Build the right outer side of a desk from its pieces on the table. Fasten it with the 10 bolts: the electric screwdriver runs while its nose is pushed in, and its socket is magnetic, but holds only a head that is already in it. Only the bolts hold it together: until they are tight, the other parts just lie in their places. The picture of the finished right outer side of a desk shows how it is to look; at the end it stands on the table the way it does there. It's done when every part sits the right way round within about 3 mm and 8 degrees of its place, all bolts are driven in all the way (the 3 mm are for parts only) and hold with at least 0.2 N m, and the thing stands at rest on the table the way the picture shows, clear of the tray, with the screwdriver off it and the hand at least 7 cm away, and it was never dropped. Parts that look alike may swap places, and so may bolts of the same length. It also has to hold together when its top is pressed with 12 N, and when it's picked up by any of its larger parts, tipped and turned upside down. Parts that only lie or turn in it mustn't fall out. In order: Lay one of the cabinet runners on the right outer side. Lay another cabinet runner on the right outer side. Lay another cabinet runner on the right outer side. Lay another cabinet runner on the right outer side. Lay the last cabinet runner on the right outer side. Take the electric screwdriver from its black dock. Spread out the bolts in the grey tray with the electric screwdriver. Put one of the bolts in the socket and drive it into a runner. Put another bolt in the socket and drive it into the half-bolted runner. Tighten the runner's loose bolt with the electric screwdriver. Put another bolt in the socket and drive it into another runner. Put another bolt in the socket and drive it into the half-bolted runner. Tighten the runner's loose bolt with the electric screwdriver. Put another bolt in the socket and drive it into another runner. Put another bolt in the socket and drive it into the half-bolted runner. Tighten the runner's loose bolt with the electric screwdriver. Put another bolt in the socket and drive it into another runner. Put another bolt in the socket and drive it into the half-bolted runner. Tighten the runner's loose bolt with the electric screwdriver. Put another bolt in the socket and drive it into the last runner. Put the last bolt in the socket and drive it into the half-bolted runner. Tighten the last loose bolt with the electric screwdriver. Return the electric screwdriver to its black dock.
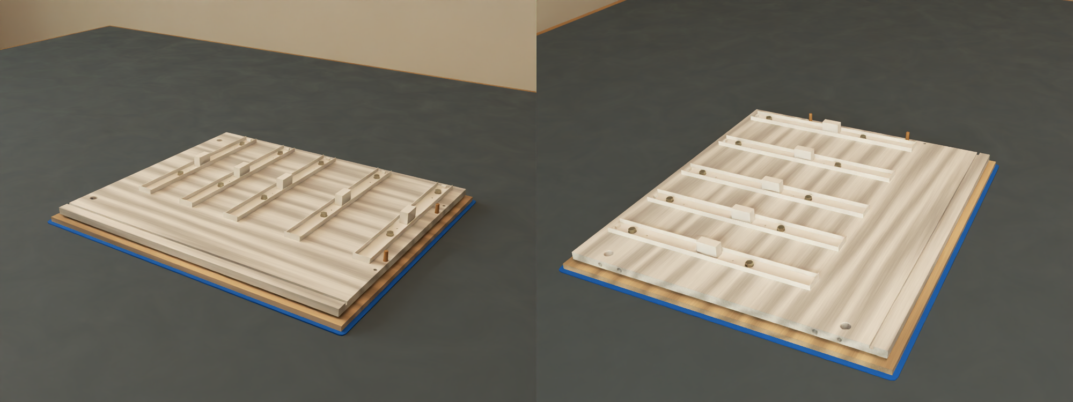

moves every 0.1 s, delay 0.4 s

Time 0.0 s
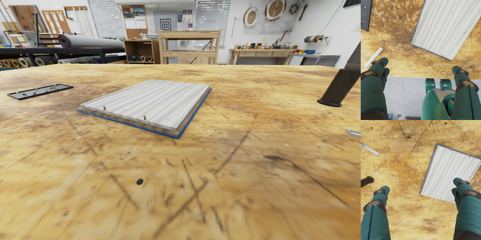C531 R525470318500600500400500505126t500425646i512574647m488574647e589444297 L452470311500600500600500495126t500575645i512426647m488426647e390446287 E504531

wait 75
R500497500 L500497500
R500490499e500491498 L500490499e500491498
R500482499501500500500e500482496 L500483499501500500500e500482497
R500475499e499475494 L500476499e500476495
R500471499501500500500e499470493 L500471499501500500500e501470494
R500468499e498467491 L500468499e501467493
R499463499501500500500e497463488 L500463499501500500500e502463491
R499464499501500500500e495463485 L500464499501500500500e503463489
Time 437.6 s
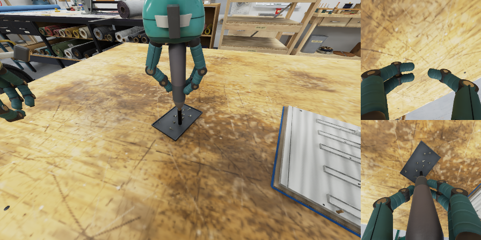C545 R499535309503600508600497504021t500481643i512520646m488519646e562457274 L407549303499600498555499417023t500521630i512481630m488481630e364452257 E515545

hold
R499498500
R499497499
R499494499
R500492500
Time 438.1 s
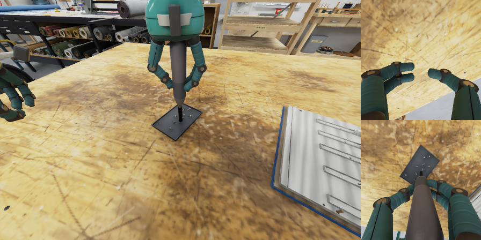C545 R499535312503600508600497503021t500481643i512520646m488519646e561457274 L407549303499600498555499417023t500521630i512481630m488481630e364452257 E515545

R500492500
R500493500
hold
hold
hold
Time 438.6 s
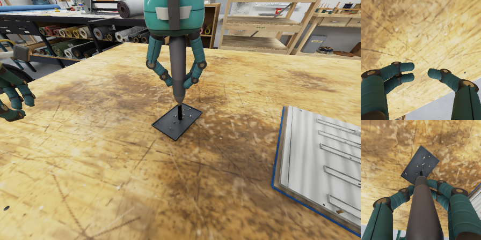C545 R498533311503600508600497503021t500481643i512520646m488519646e561456274 L407549303499600498555499417023t500521630i512481630m488481630e364452257 E515545

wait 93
Ri500480492
hold
hold
hold
hold
hold
hold
hold
hold
hold
hold
hold
hold
hold
hold
hold
hold
hold
hold
hold
hold
hold
hold
hold
hold
hold
hold
hold
hold
hold
hold
hold
hold
hold
hold
hold
hold
hold
hold
hold
hold
hold
hold
hold
hold
hold
hold
hold
R500499499
R498499497
R495499495
R489500489
R485501485
R485501485
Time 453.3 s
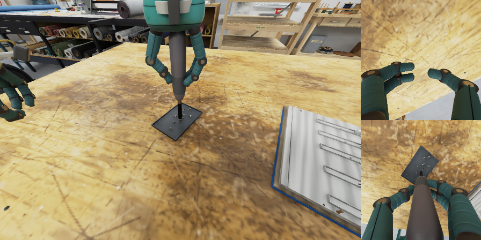C545 R498532311503600508600497503021t500481643i512520646m488519646e562455274 L407549303499600498555499417023t500521630i512481630m488481630e364452257 E515545

R489501488
R494503493
R498505496
R499504499
hold
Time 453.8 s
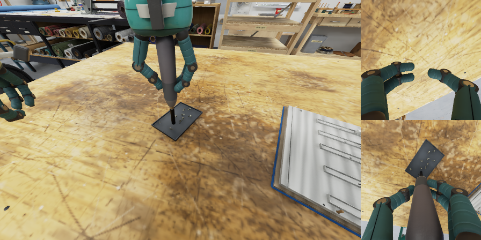C545 R493533306503600508600497503021t500481643i512520646m488519646e558455274 L407549303499600498555499417023t500521630i512481630m488481630e364452257 E515545

R500501500
R500502500
R500502500
hold
R500501501500501500500
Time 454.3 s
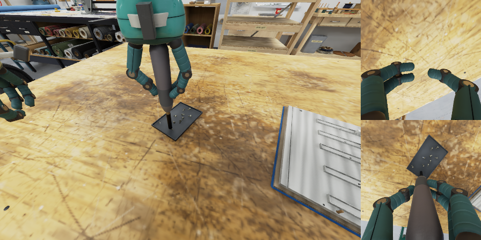C545 R491535304503600508600497503021t500481643i512520646m488519646e557456275 L407549303499600498555499417023t500521630i512481630m488481630e364452257 E515545

R499500502500502500500
R499500504501505501500
R499499508501508501500
R499499510500510501500
R498499510500510501500
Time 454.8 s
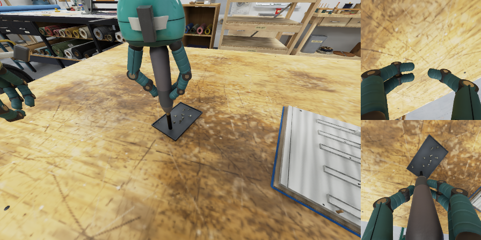C545 R491535304503600508600497503021t500481643i512520646m488519646e557457275 L407549303499600498555499417023t500521630i512481630m488481630e364452257 E515545

R498499510501511501500
R498500511501511501500
R499499510501510501500
R499499508500509501500
R499500505500506501500
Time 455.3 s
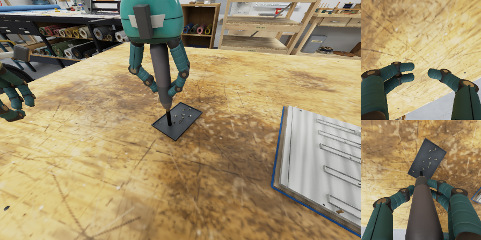C545 R491535308503600508599498488021t500481643i512520646m488519646e555458275 L407549303499600498555499417023t500521630i512481630m488481630e364452257 E515545

R499500502500503501500
hold
hold
R500499500
R501497500
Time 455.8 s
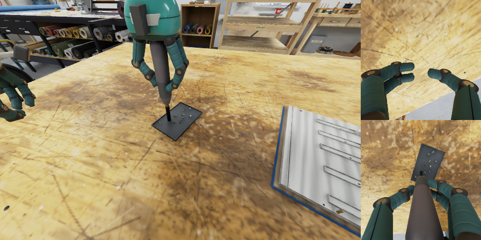C545 R490535312503600508596500472021t500481643i512520646m488519646e553459275 L407549303499600498555499417023t500521630i512481630m488481630e364452257 E515545

R500495500
R500493500
R500492500
R500493500
hold
hold
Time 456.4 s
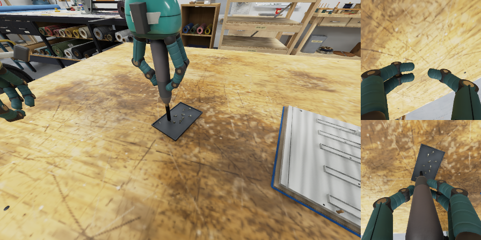C545 R490534312502600508596500471021t500481643i512520646m488519646e553458275 L407549303499600498555499417023t500521630i512481630m488481630e364452257 E515545

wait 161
R500501500
R500505500
R500507499
R500505500
R500502500
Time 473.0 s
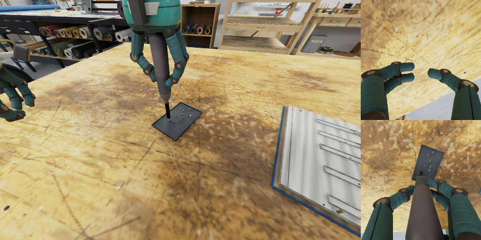C545 R490532312502600508596500471021t500481643i512520646m488519646e553457275 L407549303499600498555499417023t500521630i512481630m488481630e364452257 E515545

hold
R499500499
R499500500
R498499502
R496499504
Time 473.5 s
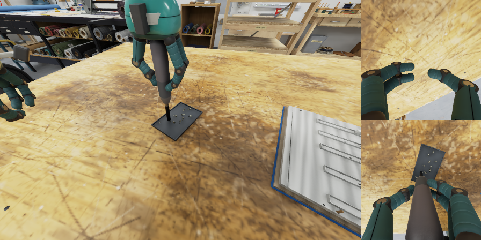C545 R490535312502600508596500471021t500481643i512520646m488519646e553459275 L407549303499600498555499417023t500521630i512481630m488481630e364452257 E515545

R496499504
hold
R499499501
hold
R500498500
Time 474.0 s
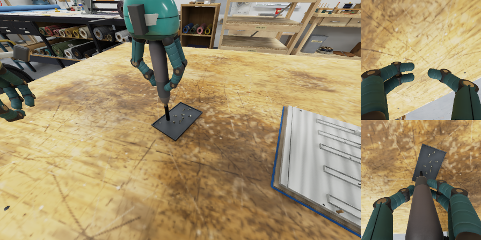C545 R489535313502600508596500471021t500481643i512520646m488519646e552459275 L407549303499600498555499417023t500521630i512481630m488481630e364452257 E515545

R500497500
R500495500
R500493500
R500492500
R500493500
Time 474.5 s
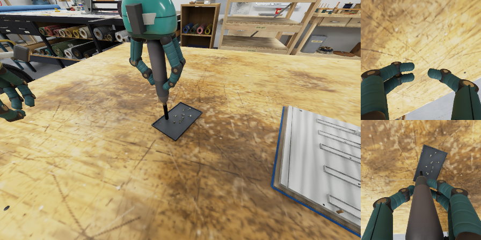C545 R488535314502600508596500471021t500481643i512520646m488519646e551459275 L407549303499600498555499417023t500521630i512481630m488481630e364452257 E515545

hold
hold
hold
hold
hold
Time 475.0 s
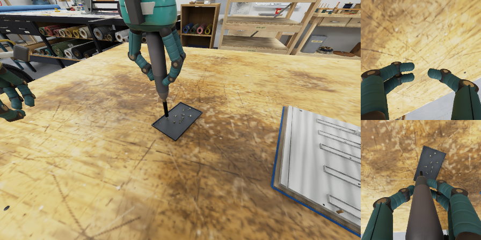C545 R488532314502600508596500471021t500481643i512520646m488519646e551458275 L407549303499600498555499417023t500521630i512481630m488481630e364452257 E515545

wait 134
R499498499
R497498498
R493498495
R489498490
R489500489
R492502491
R496503494
R498504497
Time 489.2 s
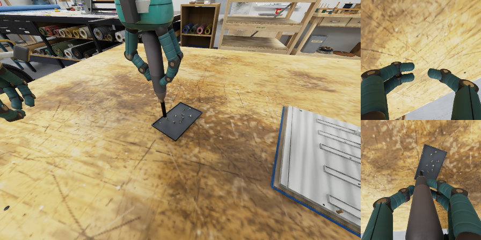C545 R486532312502600508596500471021t500481643i512520646m488519646e550457275 L407549303499600498555499417023t500521630i512481630m488481630e364452257 E515545

R500503499
R500502500
R500501501
R500502501
R500502500
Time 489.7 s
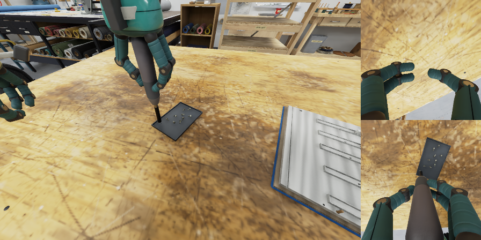C545 R483533309502600508596500471021t500481643i512520646m488519646e548458275 L407549303499600498555499417023t500521630i512481630m488481630e364452257 E515545

R500501499
R501500499501501500500
R502499499501504500500
R503499497500512501500
R504499495500521502500
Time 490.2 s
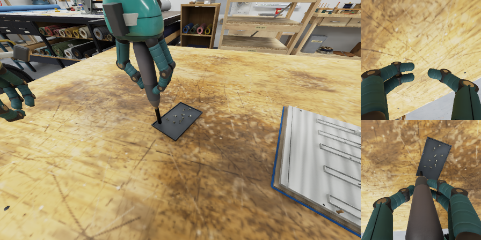C545 R483535309502600508596500471021t500481643i512520646m488519646e548459275 L407549303499600498555499417023t500521630i512481630m488481630e364452257 E515545

R506499494501528503500e508494500
R508499494501533503500
R508499493501533503500
R508499494500531503500
R506499496500524502500
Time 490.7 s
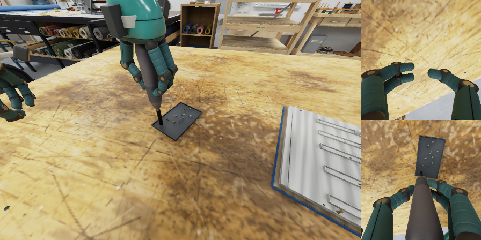C545 R485535307502600509587502450021t500481643i512520646m488519646e550458275 L407549303499600498555499417023t500521630i512481630m488481630e364452257 E515545

R503500497500514501500
R502499499500506501500
hold
R500498500500500500500
R499497499
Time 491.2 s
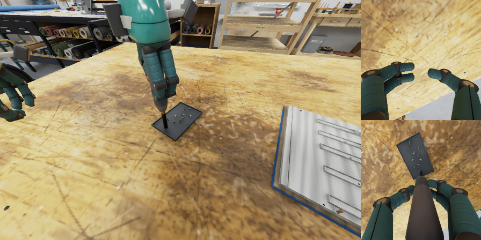C545 R488535305502600509550506414021t500481643i512520646m488519646e554456275 L407549303499600498555499417023t500521630i512481630m488481630e364452257 E515545

R499495499
R500493500
R500492501
R500493501
R500495500
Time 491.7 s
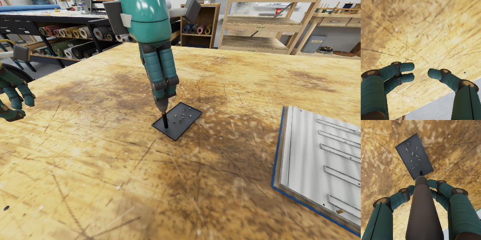C545 R488534304502600509548507412021t500481643i512520646m488519646e555456275 L407549303499600498555499417023t500521630i512481630m488481630e364451257 E515545

R500497500
hold
hold
hold
hold
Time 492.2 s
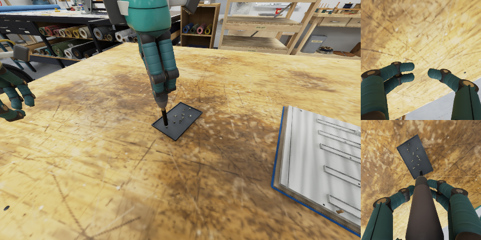C545 R489532305502600509548507412021t500481643i512520646m488519646e555454275 L407549303499600498555499417023t500521630i512481630m488481630e364452257 E515545

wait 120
R501499501
R504499503
R509500508
R513501512
R512501512
R508502509
R504503505
R502503502
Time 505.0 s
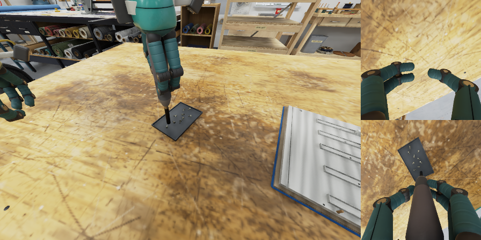C545 R491532307502600509548507412021t500481643i512520646m488519646e556454275 L407549303499600498555499417023t500521630i512481630m488481630e364452257 E515545

R500502500
R500502500
R500502500
R500502500
R500502499
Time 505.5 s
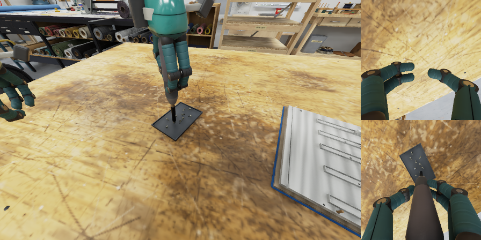C545 R494534310502600509548507412021t500481643i512520646m488519646e558456275 L407549303499600498555499417023t500521630i512481630m488481630e364451257 E515545

R500501499500501500500
R499500499500503500500
R499500498500506501500
R499500496501515502500
R499499495501524502500
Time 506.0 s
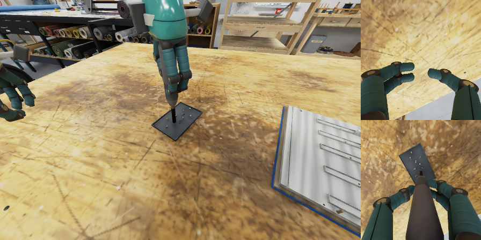C545 R494535310502600509548507412021t500481643i512520646m488519646e558457275 L407549303499600498555499417023t500521630i512481630m488481630e364452257 E515545

R499499495500527503500
R499499495500526503500
R500499496500519502500
R500499497500511501500
hold
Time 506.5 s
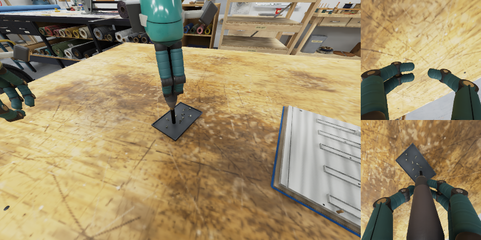C545 R494535309502600509523509403021t500481643i512520646m488519646e558456275 L407549303499600498555499417023t500521630i512481630m488481630e364452257 E515545

R500499500500501500500
R500498500
R500496499
R500494499
R500492500
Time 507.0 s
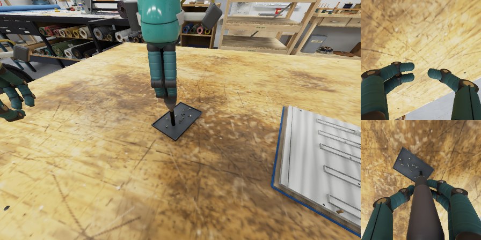C545 R493535307501600509498509400021t500481643i512520646m488519646e559456274 L407549303499600498555499417023t500521630i512481630m488481630e364452257 E515545

R500492500
R500493500
hold
R500498500
hold
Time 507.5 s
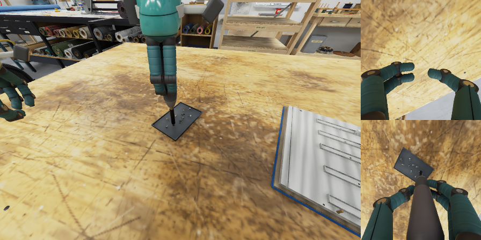C545 R494533307501600509498509400021t500481643i512520646m488519646e559455274 L407549303499600498555499417023t500521630i512481630m488481630e364451257 E515545

hold
hold
hold
hold
hold
hold
hold
hold
hold
hold
hold
hold
hold
hold
hold
hold
hold
hold
Rm500482492
hold
hold
hold
hold
hold
hold
hold
hold
hold
hold
Rm500482493
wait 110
R500498500 L501500500
R500496500 L504500499
R500491500 L509500498
R499481499 L517500496
R498472499 L521499495
R499470499 L517499496
